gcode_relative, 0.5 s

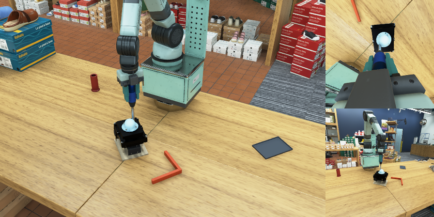R 391 14 255, 0 0 -100, 82 -58 0, 33. Camera 1320 670 973, -72 -40 -57, -48 88 0

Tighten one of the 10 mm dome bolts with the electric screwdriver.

G91 G1 X-1.4 Y-1.7 Z-1.3 A0.0 B0.0 C0.0 S0.2
